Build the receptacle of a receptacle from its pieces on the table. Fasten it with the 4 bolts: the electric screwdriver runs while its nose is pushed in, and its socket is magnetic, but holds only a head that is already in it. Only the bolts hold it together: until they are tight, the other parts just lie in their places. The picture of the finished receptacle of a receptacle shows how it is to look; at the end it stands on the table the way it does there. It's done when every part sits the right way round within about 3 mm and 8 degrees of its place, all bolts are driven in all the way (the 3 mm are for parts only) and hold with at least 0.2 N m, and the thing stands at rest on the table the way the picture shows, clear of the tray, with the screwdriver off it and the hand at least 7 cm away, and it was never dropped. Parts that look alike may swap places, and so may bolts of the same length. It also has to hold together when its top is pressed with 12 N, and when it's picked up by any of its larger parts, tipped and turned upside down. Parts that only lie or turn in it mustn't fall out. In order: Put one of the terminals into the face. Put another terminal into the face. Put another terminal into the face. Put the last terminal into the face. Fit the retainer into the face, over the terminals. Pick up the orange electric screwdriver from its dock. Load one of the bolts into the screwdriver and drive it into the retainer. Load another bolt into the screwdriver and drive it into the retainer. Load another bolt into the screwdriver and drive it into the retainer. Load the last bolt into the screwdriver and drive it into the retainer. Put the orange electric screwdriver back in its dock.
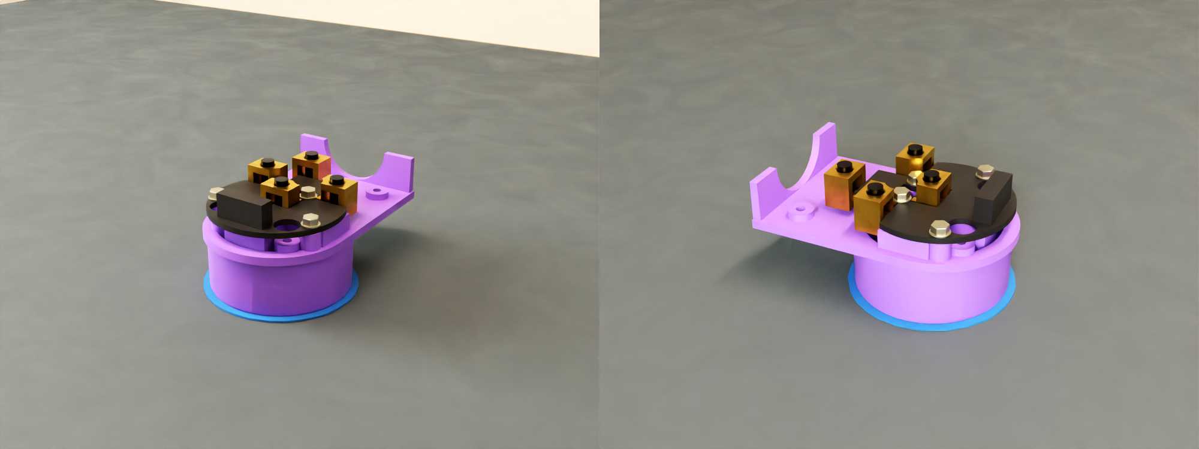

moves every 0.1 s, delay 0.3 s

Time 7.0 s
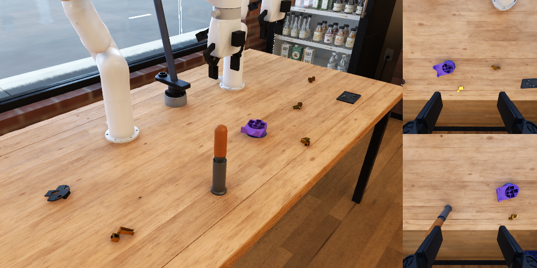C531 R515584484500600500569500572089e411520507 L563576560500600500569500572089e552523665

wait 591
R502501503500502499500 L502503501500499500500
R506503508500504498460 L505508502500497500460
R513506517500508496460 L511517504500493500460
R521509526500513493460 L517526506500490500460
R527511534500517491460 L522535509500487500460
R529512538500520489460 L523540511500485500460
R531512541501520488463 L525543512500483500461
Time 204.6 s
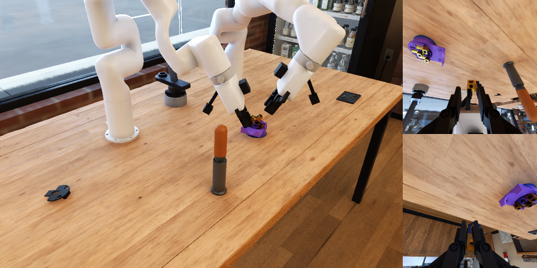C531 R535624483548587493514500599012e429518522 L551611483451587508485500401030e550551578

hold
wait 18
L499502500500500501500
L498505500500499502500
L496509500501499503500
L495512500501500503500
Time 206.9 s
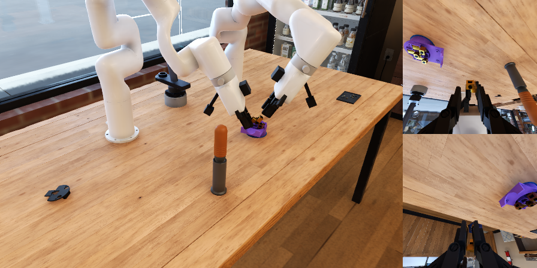C531 R536625483549587493515500599012e431518521 L550613483451587507485500401030e548550579

L495513500500500503500
L496509500
L497504500
L497501500
hold
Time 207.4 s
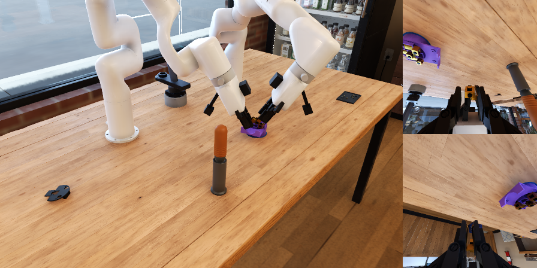C531 R536625483549587493515500599012e431518521 L548619483447584507486500401030e549551578

hold
L500500500500500500470
hold
hold
hold
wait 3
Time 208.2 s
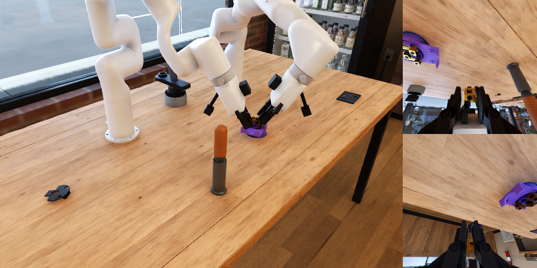C531 R536625483549587493515500599012e431518521 L548619483447584507486499401030e548551578

hold
hold
hold
hold
hold
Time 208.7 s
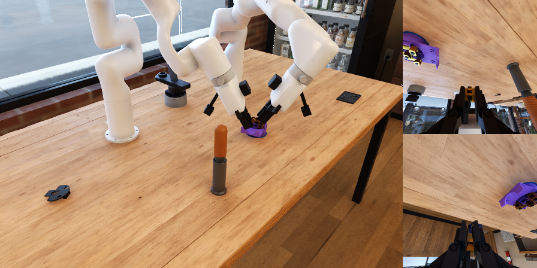C531 R536625483549587492515500599012e431518521 L548619483447584507486499401016e548551578

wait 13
R500500500500500500518
hold
hold
hold
hold
hold
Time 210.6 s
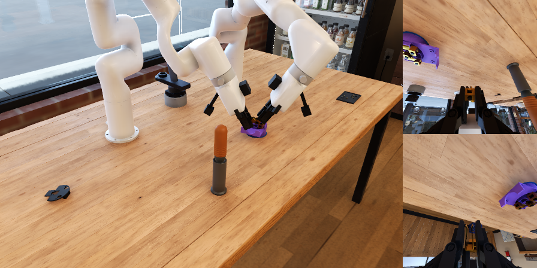C531 R536625483549587493515500599024e431518521 L548619483447584507486499401016e549551578

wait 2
R500498500
R497495500
R493490501 L500499500
R485484501 L501498500500501499500
R478479499500500501540 L503497502498503499500
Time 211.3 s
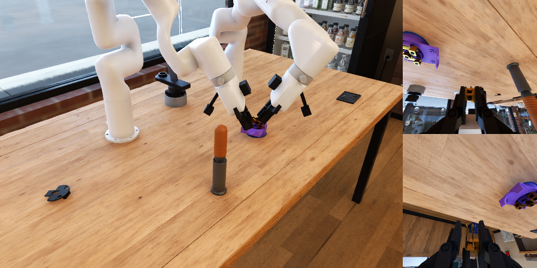C531 R536624483549587492516500599030e431518521 L548619483447584507486499401016e548551578

R469483494500500502540 L503496505495508498500
R460489489501500504540 L504498509491514496500
R455495485501500505540 L501500513488521495500
R451498483501500506540e470510520 L499503517486525494500
R449501483502500506538 L498504517486527493500
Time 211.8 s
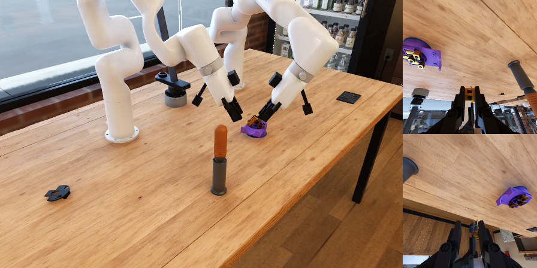C531 R524616482547588492515501599033e418518530 L549618484449586507478495403016e548549579

R449500481502500506500 L499503516486527492500
R447501480501500506500 L500503517487528492500
R447501481501500507500 L500504517488529493500
R450502482501500507500 L499504517490529493500
R450502481501500506500 L500505518490529492500
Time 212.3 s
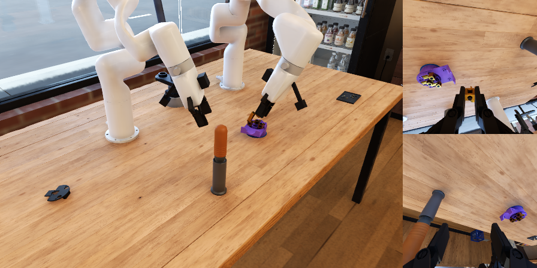C531 R498616473539592494515500599070e403523541 L549620493463593505435478427016e543539588

R451504483501500506500 L500503517490528492500
R450504481501500507500 L499504517492529492500
R451505481501500507500 L499504516493530492500
R451508481501501506500e510497500 L500504517494530492500
R452514482501501506500 L500504517495530491500
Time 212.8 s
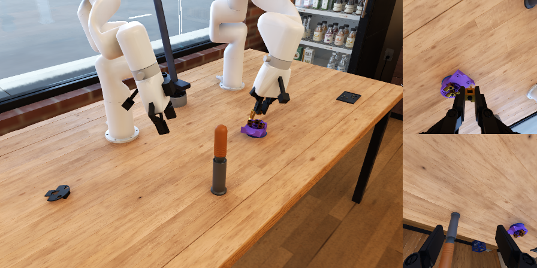C531 R472617464530595496515500599084e400529552 L548622502478598503405480476016e540530599

R453518483501500507500 L499505516496529492500
R452520483501500507500 L498508514497526492500
R453519483500500506500 L501511512498520494500
R451519482500501506500 L500515508499514496500
R452517481500501506500 L501517504500507498500
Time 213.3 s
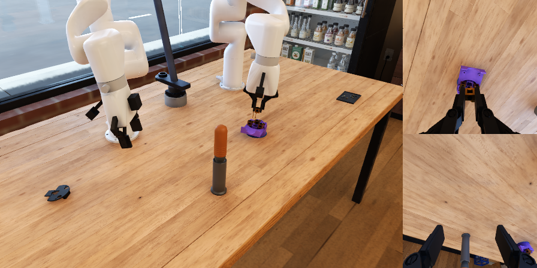C531 R446623455520598498515499599084e406527552 L548625511494600501405494531016e539525608

R452517482501500506500 L500515502
R452518482500500506500 L501509501
R452517482500500506500 L501503500
R453517483500500506500
R455517483500500506500
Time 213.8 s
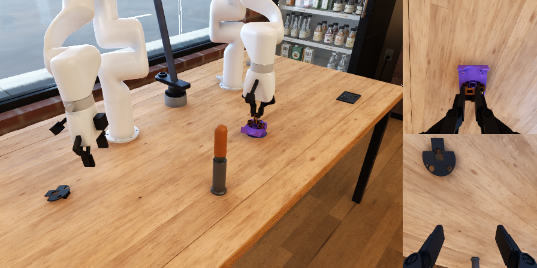C531 R421633446511599500515499599084e413521540 L548632513499600500412499547016e538524608

R462516486500501506500
R474511489500501504500
R484507492500500503500
R493503496
hold
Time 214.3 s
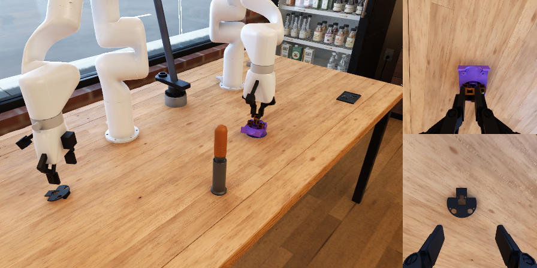C531 R399642438502600500516499599084e417518521 L548633514499600500411499546016e539524608

hold
hold
hold
hold
hold
hold
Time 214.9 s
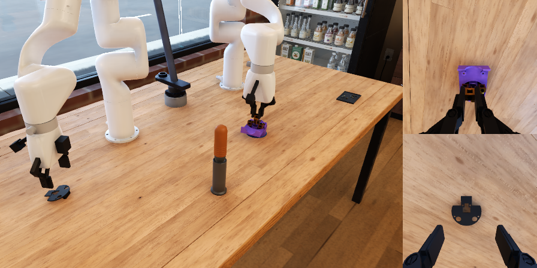C531 R397643437500600500516500599084e418518516 L548633514499600500411499546016e539524608

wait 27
L500501500
L499503500501500499500
L499505500
L499504499
L501503500
L500503500
L500504500
L500500500
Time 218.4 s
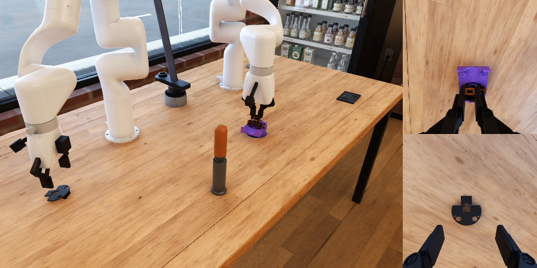C531 R397643437500600500516500599084e418518516 L548634513500600501411500546016e538525607

hold
hold
hold
hold
hold
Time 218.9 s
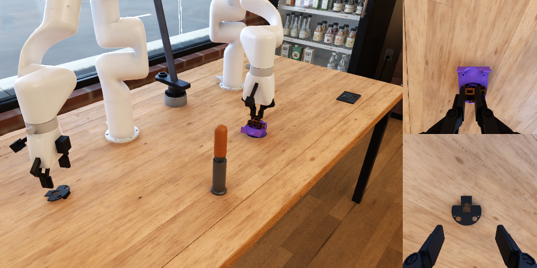C531 R397643437500600500516500599084e418518516 L548635513500600501411500546016e538525607

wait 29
L500501501
hold
L500501501
L500501501
L500502501
hold
L501502501
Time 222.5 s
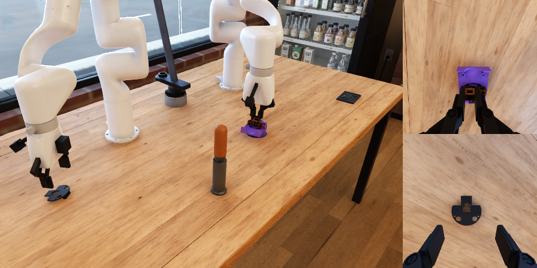C531 R397643437500600500516500599084e418518516 L548635514500600501411500546016e538525607

L501502500
L500502500
L500502500
hold
L500501500
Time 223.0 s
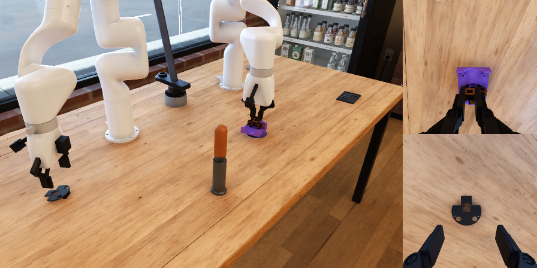C531 R397643437500600500516500599084e418518516 L548636514500600501411500546016e538525607

hold
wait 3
Le509500500
hold
hold
hold
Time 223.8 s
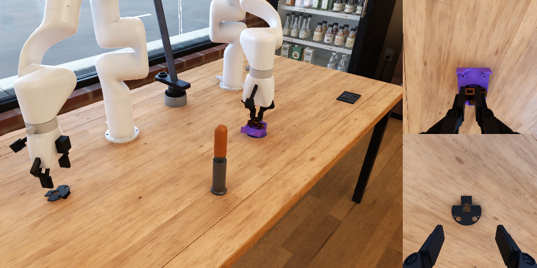C531 R397643437500600500516500599084e418518516 L548636514500600501411500546016e538525606

hold
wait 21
L500501500
L500503501
L500505501
L500506501
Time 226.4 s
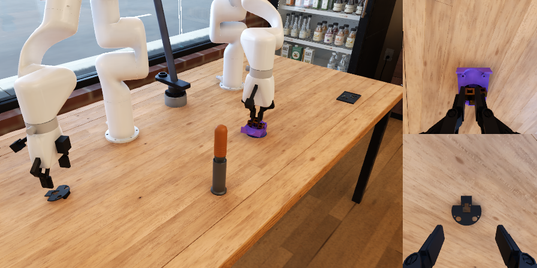C531 R397643437500600500516500599084e418518516 L548636514500600501411500546016e541525606

L500506500500500500500
L501506500
L501505500
L500505500
L500505501
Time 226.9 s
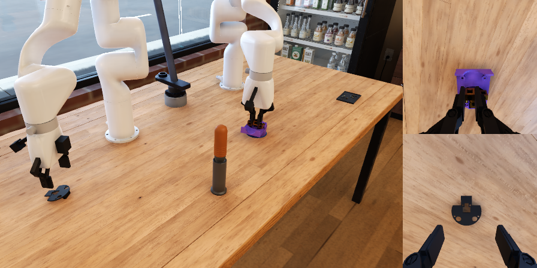C531 R397643437500600500516500599084e418518516 L548639514500600500411500546016e541526605

L500505500499500500500
L500505500
L500506500
L500506501
L500506501
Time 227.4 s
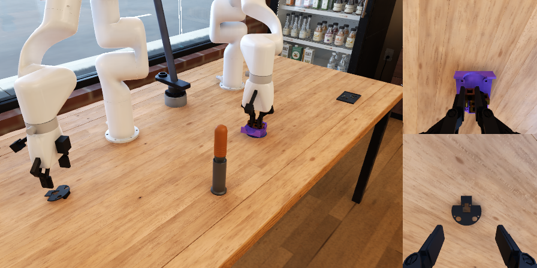C531 R397643437500600500516500599084e418518516 L548642514500600500411500546016e541526604

hold
hold
L500500500
hold
hold
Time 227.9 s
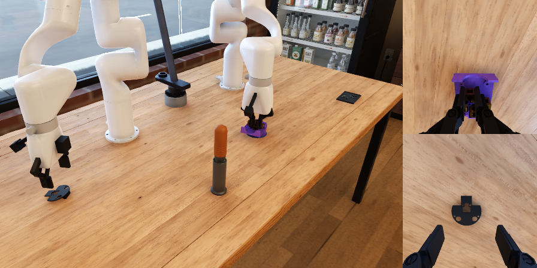C531 R397643437500600500516500599084e418518516 L548644514500600499411500546016e541527603

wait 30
L501500500500500501515
L501500500500500501507
hold
hold
hold
hold
hold
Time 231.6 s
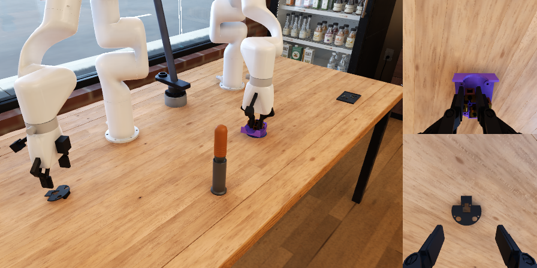C531 R397643437500600500516500599084e418518516 L548644514499600499411499546024e541527603

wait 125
R499504499
R498510498
R497518497
R495523496
R496523498
R497520499
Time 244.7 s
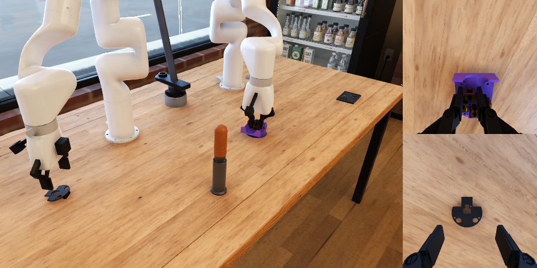C531 R396645436500600501516499599084e419518514 L548644514499600499411499546023e541527603

R500514499
R500510500
R500505500
hold
hold
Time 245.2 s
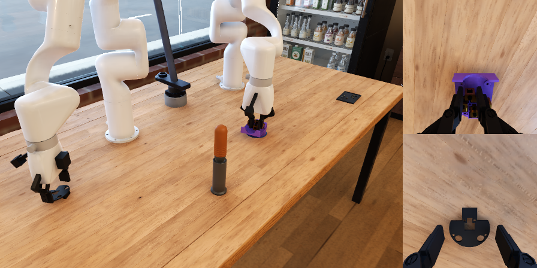C531 R395655435500600501516499599084e422520501 L548644514499600499411499546023e541527603

R500500500499500500460
R500499500500500500460
R500500500500500500460
R500500499500500500460
R501500501500500500460
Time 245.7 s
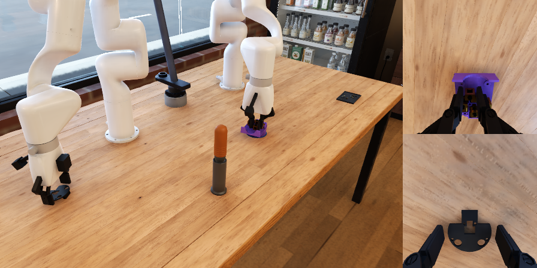C531 R395656435500600500516500599084e422520499 L548644514499600499411499546023e541527603

R501500500500500500490
R500500500500500500490
R500500500500500500490
hold
R500500500
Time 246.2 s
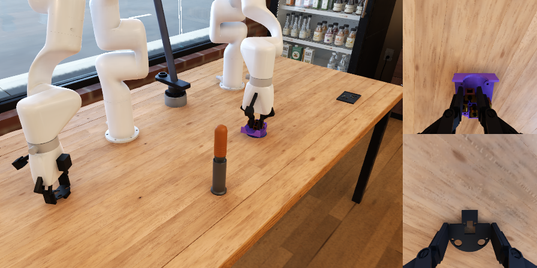C531 R395656435500600500516500599068e422520500 L548644514499600499411499546023e541527603

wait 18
R500498500
R500494500
R501488501
R503480502501500499500
R507475504502498498500
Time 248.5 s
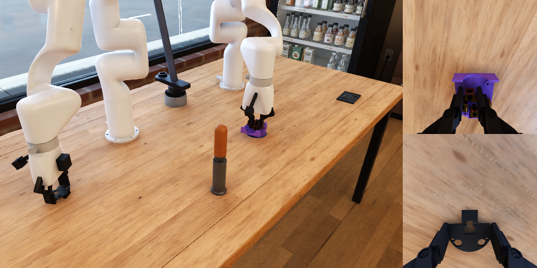C531 R395656435500600500516500599068e422520500 L548644514499600499411499546023e541527603

R517475509504496496500
R528479517507494493500
R538484523509492490500
R545485526511490488500 L500498500
R548487529511490487500 L500494501
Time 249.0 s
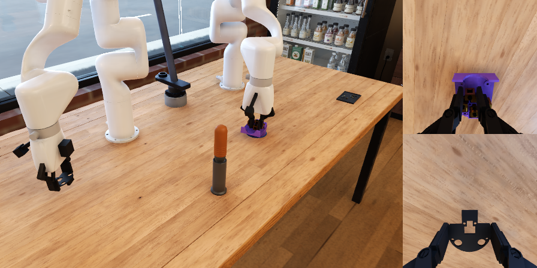C531 R400645438504600503512496599068e419518513 L548644514499600499411499546023e541527603

R547486528510490486500 L500488500
R547488529510490486500 L500482500499498501500
R547488528510490486500 L499477500497496503503
R549488529509490485500 L498474501493491507503
R549488529508491485500 L495477504491487512503
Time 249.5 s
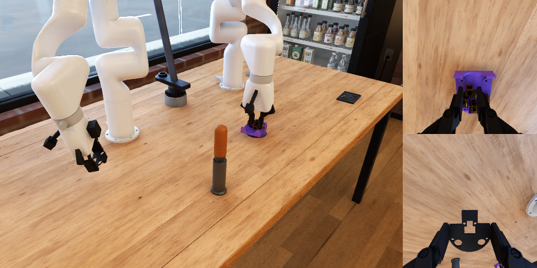C531 R423638452522595522492479597068e416518525 L548641514499600499411499546023e541526605

R548488528508491485500 L494481505489484516496
R548488528508491484500 L492483506488482519500
R549487529508492483500 L492483507488480521500
R549486529508493483500 L493483507488480522500
R547486528507493483500 L492483506490482522500
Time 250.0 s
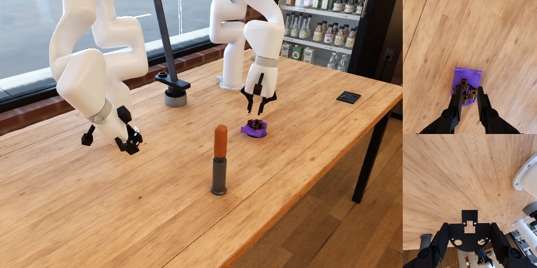C531 R448631467539583541469470590068e414518528 L546629515482597482405487527024e541521616

R546487528506493483500 L493483506491483524500
R545488527506494482500 L493482506492484525500
R546488527506495482500 L494482507493485526500
R547487529506495482500 L492481507493486527500
R548486530505495482500 L494482507494487528500
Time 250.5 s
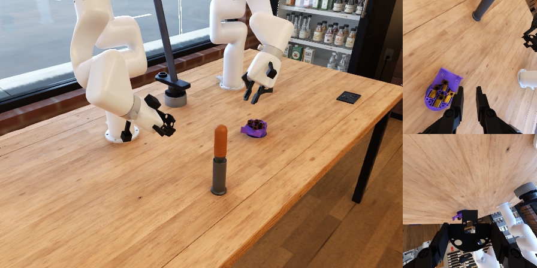C531 R473624482553563556448471581068e413518526 L542620519456578455412452501022e540518629

R547486530505496482500 L495483507495489529500
R547487530505497481500 L494482506496491530500
R546487527505498481500 L494481506496492530500
R546487526505498482500 L493482505497494529500
R543487524505499483500 L490485501497496525500
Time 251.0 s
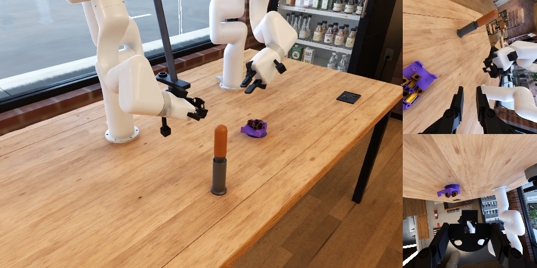C531 R497617497563539567433483572068e418518520 L539610523439545435448415491022e540517636

R538490522504499485500 L487489496498498520500
R527493515503500489500 L483495490499499513500
R516496508502501493500 L484499487499500507500
R508499503 L487500489
L493501493500500501500
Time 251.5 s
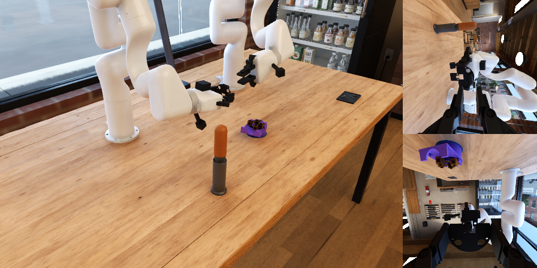C531 R519611510568514572427498568068e430518512 L534602523432514428489401492022e542518634

L496500496
hold
hold
hold
hold
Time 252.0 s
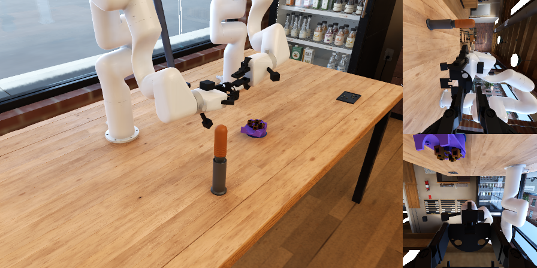C531 R522610511569511572428500569068e433519511 L529602518431510428493401492022e542518629

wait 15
L498501499
L495502496500501500500
L492503493500502500500
L490503490500502500500
L490502491500502500500
L492501493
L497501496
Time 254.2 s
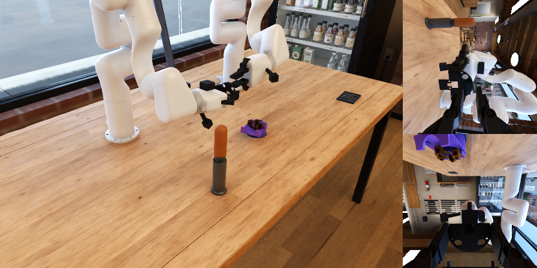C531 R522610511569511572428500569068e433518511 L527603517430511429493401492022e543518627

L498500498
hold
L500500500500500500478
hold
hold
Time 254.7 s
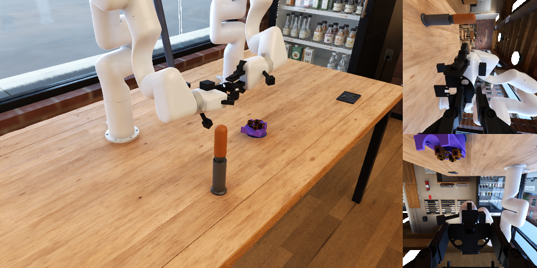C531 R522610511569511572428500569068e433518511 L524604514429511430492401493022e543519624

hold
hold
hold
hold
hold
hold
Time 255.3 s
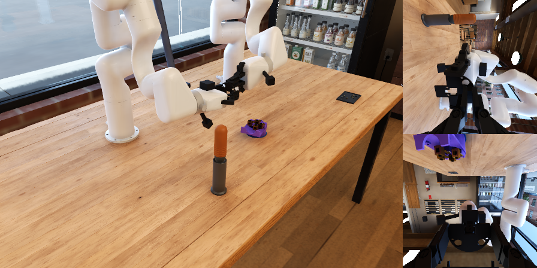C531 R522610511569511572428500569068e433518511 L524604514429511430492401493007e543519624

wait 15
R500500500500500500518
hold
hold
hold
hold
hold
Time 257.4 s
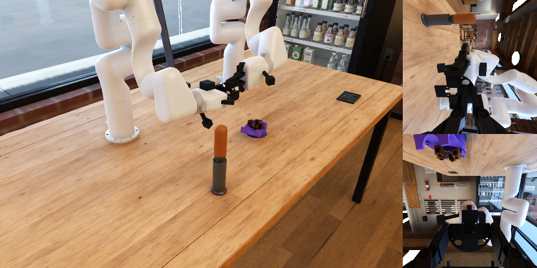C531 R522610511569510572428500569068e433518511 L524604514429511430492401492007e543519624

hold
hold
R498500498
R495499495
R491497488499500501500 L501501501
R486494481497499501500 L502501502499500499500
